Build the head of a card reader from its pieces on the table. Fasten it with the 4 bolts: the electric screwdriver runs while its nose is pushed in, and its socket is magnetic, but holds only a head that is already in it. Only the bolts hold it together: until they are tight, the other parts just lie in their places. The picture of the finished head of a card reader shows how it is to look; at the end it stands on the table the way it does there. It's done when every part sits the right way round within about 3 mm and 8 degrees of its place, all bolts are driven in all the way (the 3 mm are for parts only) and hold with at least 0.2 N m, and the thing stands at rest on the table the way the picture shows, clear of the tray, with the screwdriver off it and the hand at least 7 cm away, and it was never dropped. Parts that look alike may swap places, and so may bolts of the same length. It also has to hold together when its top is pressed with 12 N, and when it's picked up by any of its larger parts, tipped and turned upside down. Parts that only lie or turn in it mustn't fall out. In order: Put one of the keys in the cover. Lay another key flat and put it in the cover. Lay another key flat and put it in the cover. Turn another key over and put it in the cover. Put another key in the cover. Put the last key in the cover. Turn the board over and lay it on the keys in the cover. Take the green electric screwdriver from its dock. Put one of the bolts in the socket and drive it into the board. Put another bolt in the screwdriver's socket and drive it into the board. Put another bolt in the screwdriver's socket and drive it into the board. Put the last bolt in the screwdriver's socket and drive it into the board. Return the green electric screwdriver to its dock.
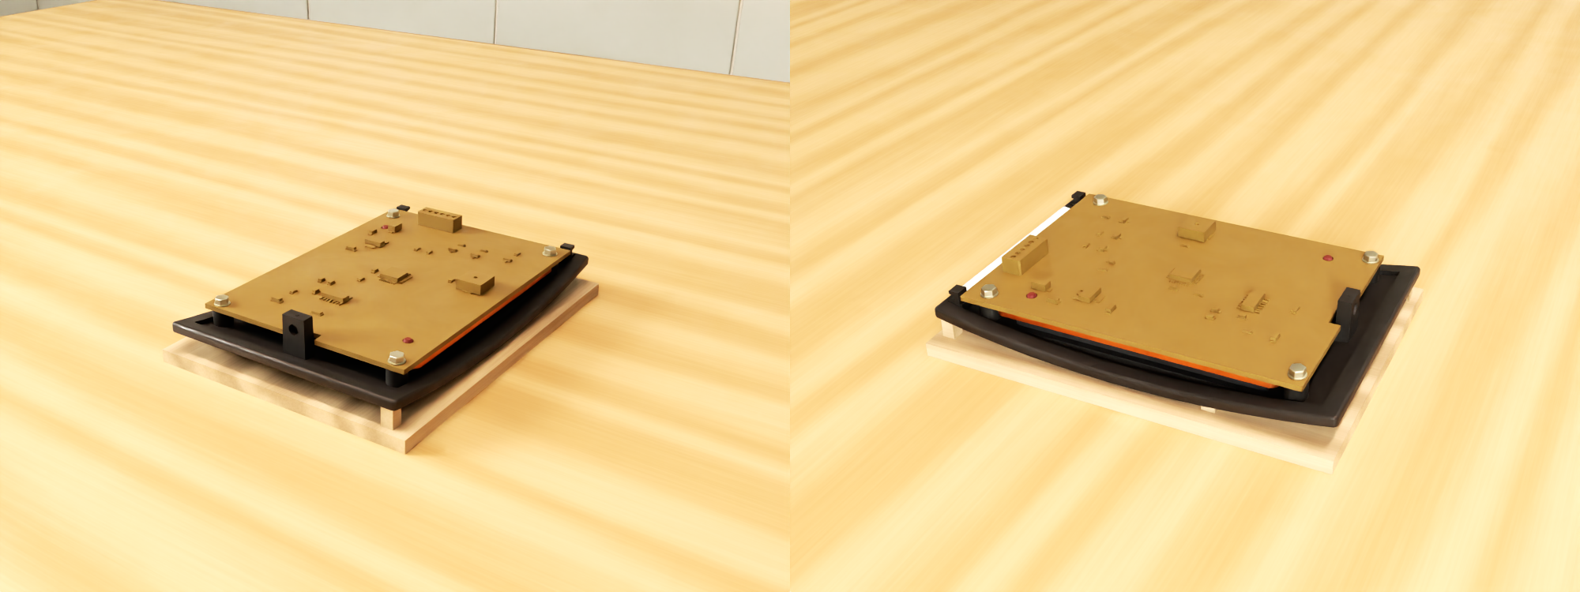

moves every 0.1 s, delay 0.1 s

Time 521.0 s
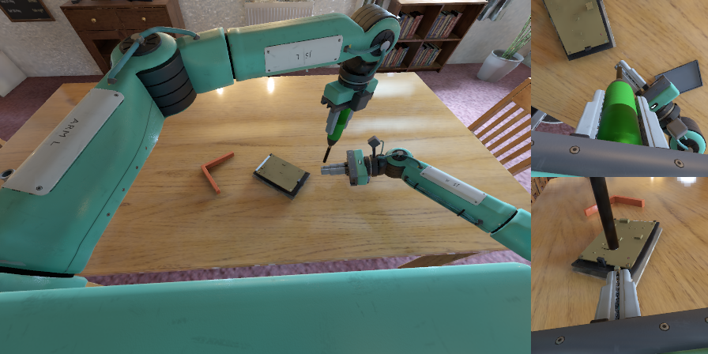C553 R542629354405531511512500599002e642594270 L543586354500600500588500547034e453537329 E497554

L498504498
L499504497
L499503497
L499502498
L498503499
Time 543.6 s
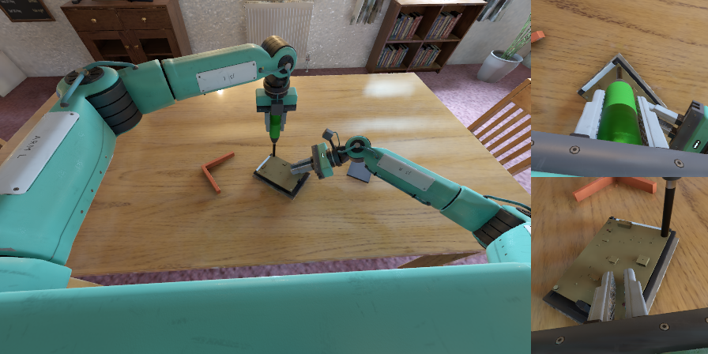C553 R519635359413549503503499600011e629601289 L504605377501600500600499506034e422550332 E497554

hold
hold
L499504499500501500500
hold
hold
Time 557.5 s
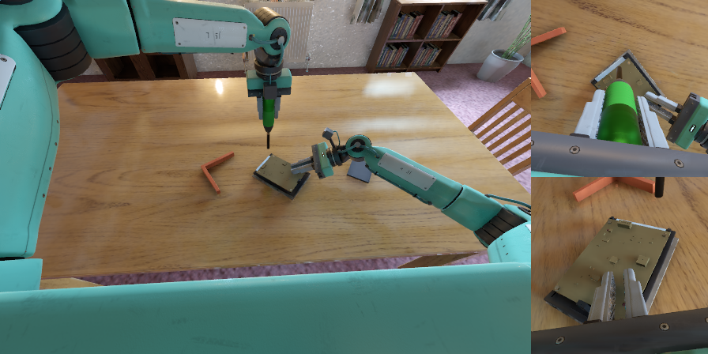C553 R519633358413550502503500600011e630599289 L495590375500600500599500513034e417518325 E497554

R507469497500502495500 L454476493500489500500
R512468496500504492500 L454477492500489500500
R521466494499507487500 L451477492500489500500e462487482
R528466490498508484500 L450479493500489500500
R535470488497510481500 L451479493500489500500
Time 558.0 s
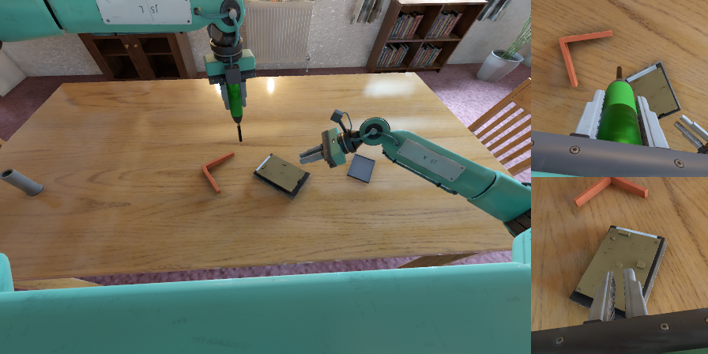C553 R528616356424565509512500599011e639584289 L470579372501600501595499533034e395511316 E497554

R539476486496510480500 L453479492500489500500
R543483487496510480500 L453481492500489500500e469493478
R546489486495510480500 L450484491499489500500
R548495484494510480500 L448490491499489501500
R550499482493510481500 L447496491500489501500e468503476
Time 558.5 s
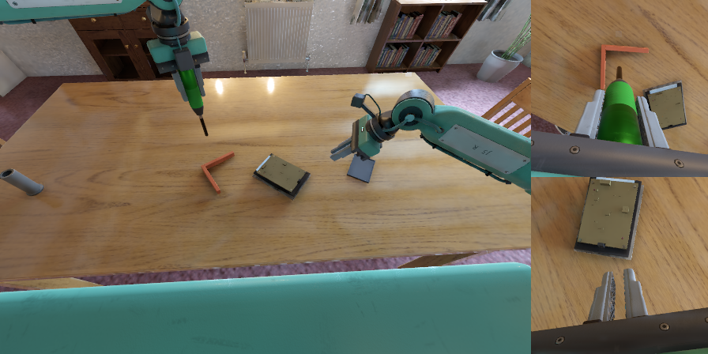C553 R551608350454588515531500595011e647569282 L445570368501600500586500551034e377508303 E497554

R550502482492510481500 L448498491500489500500
R548503483492510481500 L449497489500489500500
R546505483491510482500 L448497490500489500500e472506474
R546508483491510483500 L447499491500489500500
R541508484492508485500 L447500491500489500500
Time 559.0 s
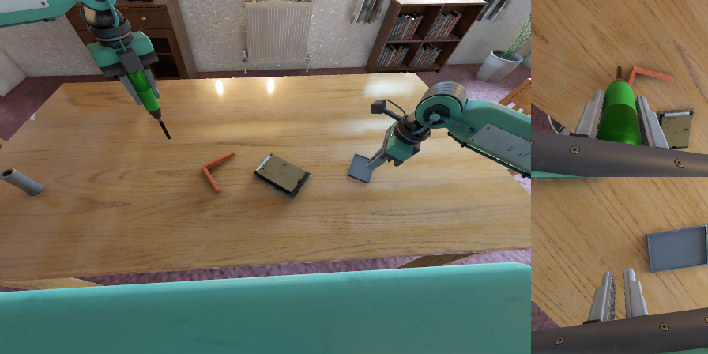C553 R577610341487599507549500587011e652562274 L417570363501600500574499567034e361512288 E497554

R534508486493506488500 L446500490500489501500e477510473
R523506490494504491500 L446500489500489501500
R513504494496503495500 L447499489500489500500
R505501497 L448499489500489500500e482511476
R502500498 L449499490500489500500
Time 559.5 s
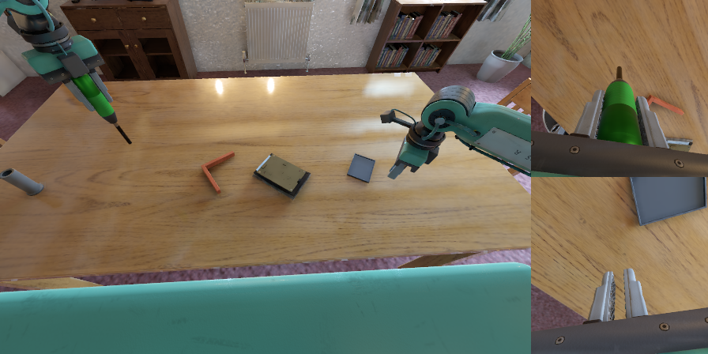C553 R588613337501600499555500583011e653561271 L389571358501600500559499581034e349518273 E497554

R501499499500500499500 L450497489500489501500
L450496489500489501500e489509479
L450495488500489500500
L450494488500489500500
L449497489500489501500
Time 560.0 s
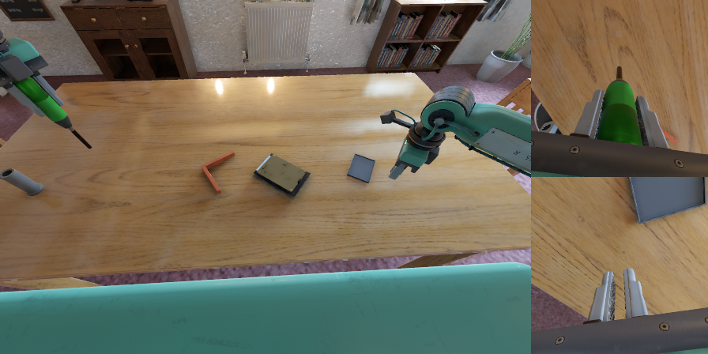C553 R588612337502600499555500583011e653561272 L362570353500600500541499591034e342524261 E497554

R500500499 L450500492500489501500e495506489
L450503492500489500500
L449504492500489500500
L448505491500489501500
L448504491500489501500
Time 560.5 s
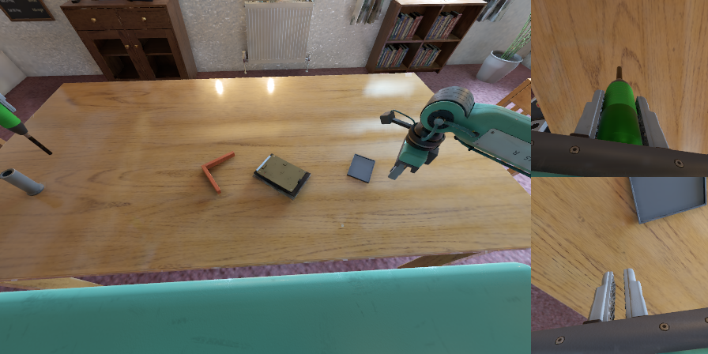C553 R588613337502600499555500583011e653561272 L335572349500600500522500598034e339529256 E497554

L449504490500489500500e499502499
L451504491500489501500
L451503491500489501500e500505505
L453503491500490501500
L459504492500491501500
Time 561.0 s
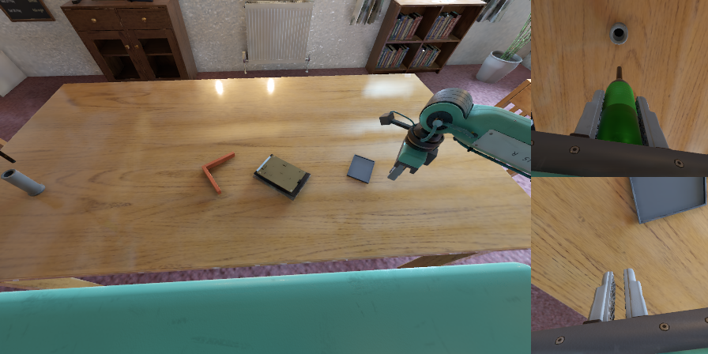C553 R588614337502600499555499583011e653562272 L308577344500600500502500600034e339533256 E497554

L468503494501493501500
L481501497501496501500
L490500499500498501500
L498499500500499500500
hold
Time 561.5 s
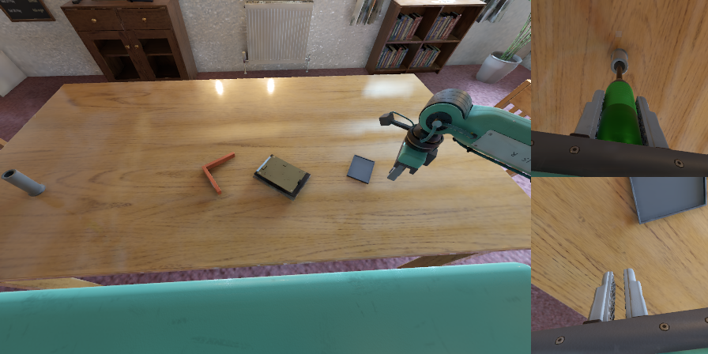C553 R588614337502600499555500583011e653562272 L297579342500600500494500600034e339533259 E497554

hold
L501497498
hold
L501497499
hold
hold
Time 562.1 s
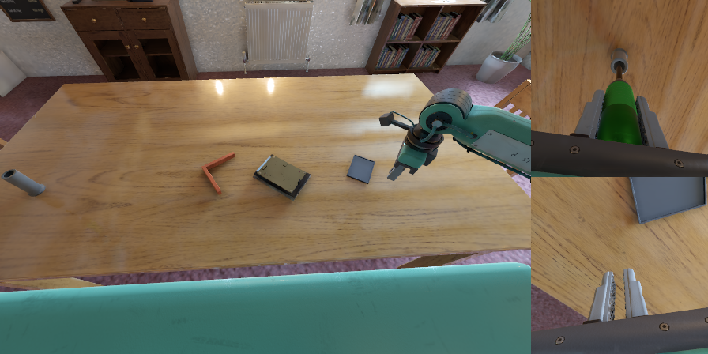C553 R588614337502600499555500583011e653562272 L297579342500600500494500600034e339533259 E497554

hold
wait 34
L502499499
L502502499
L503508499
L504514500
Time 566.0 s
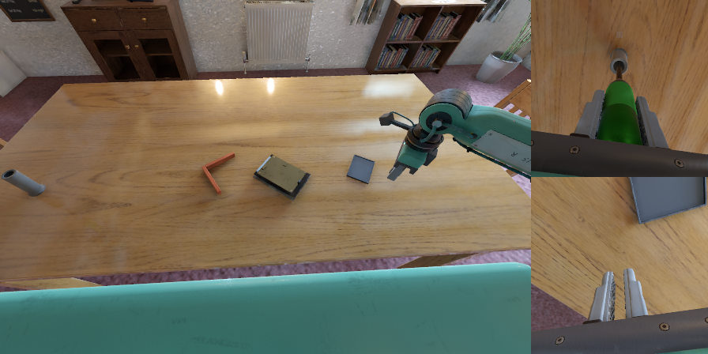C553 R588614337502600499555500583011e653562272 L298581342500600500494500600034e339534258 E497554

L505519500
L505522499
L503525498
L501526498
L500527499
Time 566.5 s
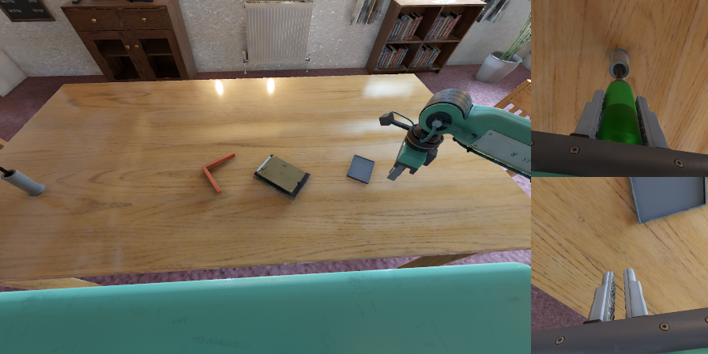C553 R588614337502600499555500583011e653562272 L299595342500600500494500600034e338538257 E497554

L500527498
L501523498
L502517498
L503510498
L502505499
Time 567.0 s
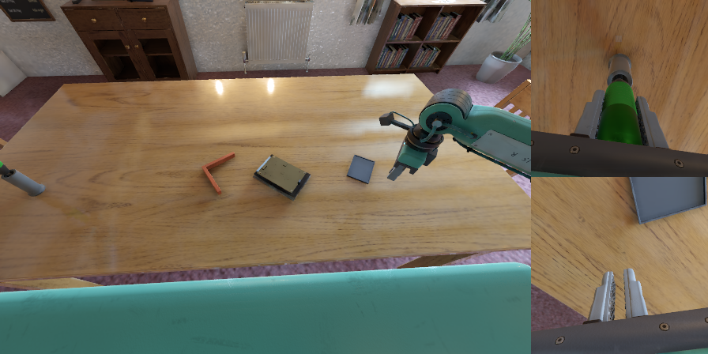C553 R588614337502600499555500583011e653562272 L299607342500600500494500600034e338542257 E497554

L502500499
L502498499
hold
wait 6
L501499499
L500500500
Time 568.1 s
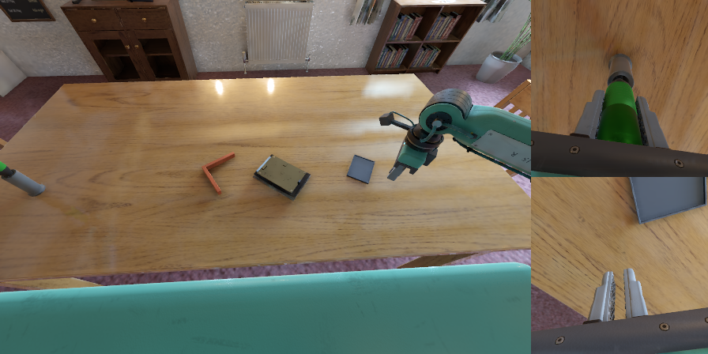C553 R588614337502600499555500583011e653562272 L299608342500600500494500600034e338542257 E497554

L500501500
L500502500
L501502500
L501501499
L502501499
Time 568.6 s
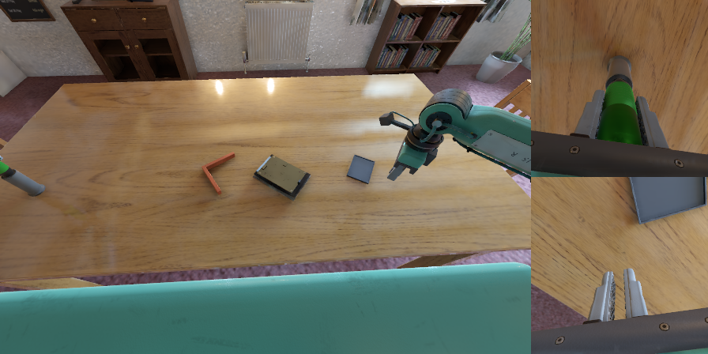C553 R588614337502600499555500583011e653562272 L299610343500600500494500600034e338542258 E497554

L502502499
L501497499500500500500
hold
hold
hold
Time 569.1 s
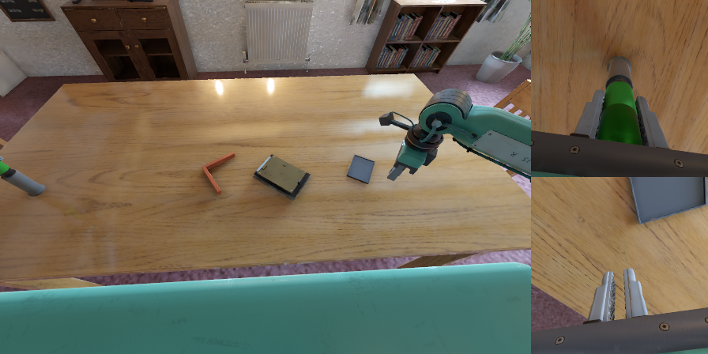C553 R588614337502600499555500583011e653562272 L299610342499600500494500600034e338543258 E497554

hold
hold
hold
L502498499500500500521
hold
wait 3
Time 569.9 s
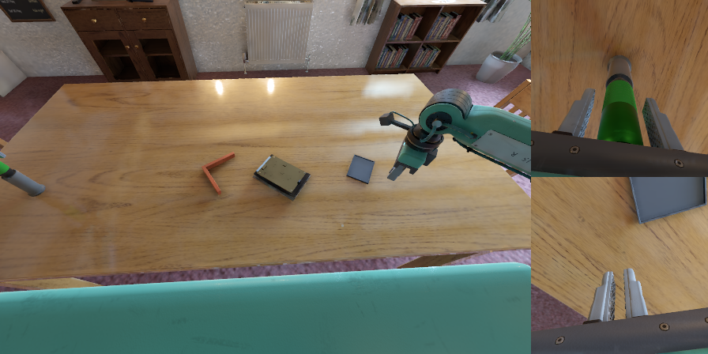C553 R588614337502600499555500583011e653562272 L299610343500600500494500600055e338543258 E497554

L501496500
L500492500
L500483499
L500475498
L500467499
L501460500
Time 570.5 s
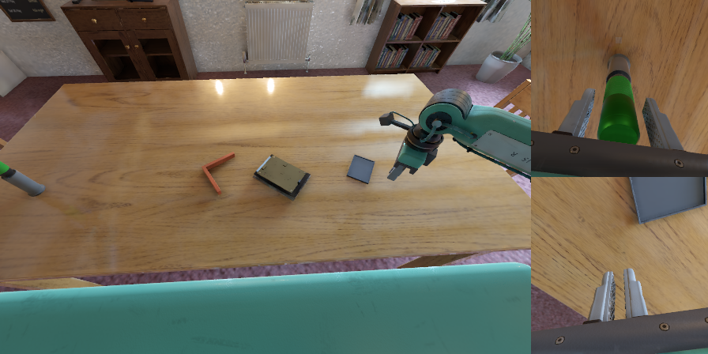C553 R588614337502600499555500583011e653562272 L299602343500600500494500600055e338540258 E497554

L501460501
L501465499500500500500
L501474499
L501483498
L501491498
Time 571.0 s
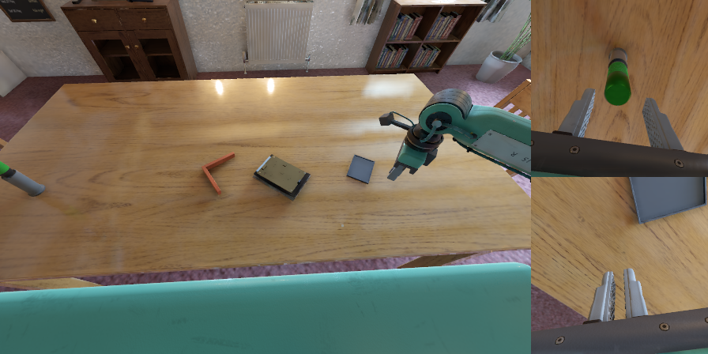C553 R588614337502600499555500583011e653562272 L299585343500600501494499600055e339537258 E497554

hold
hold
hold
hold
hold
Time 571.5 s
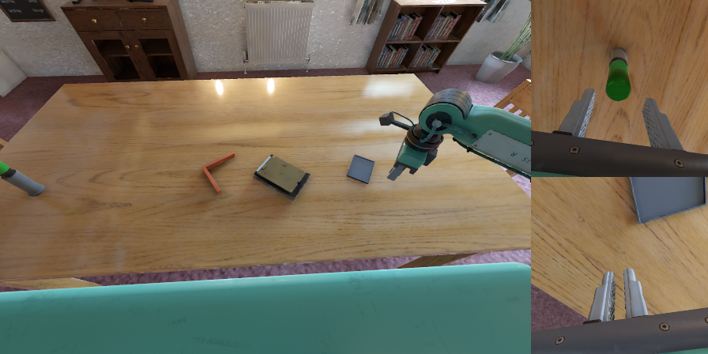C553 R588614337502600499555500583011e653562272 L299584343500600500494500600055e339537258 E497554

hold
hold
hold
hold
hold
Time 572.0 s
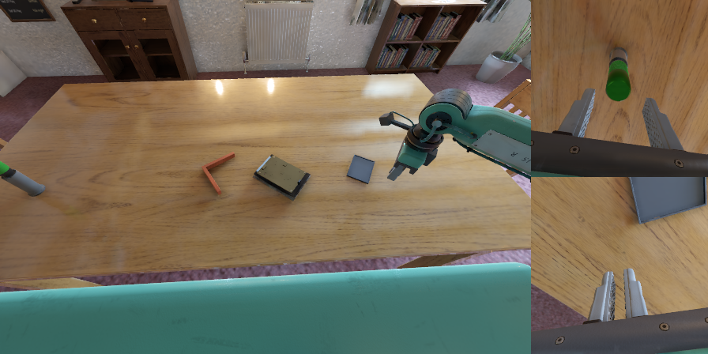C553 R588614337502600499555500583011e653562272 L299584343500600500494500600055e339537258 E497554

done
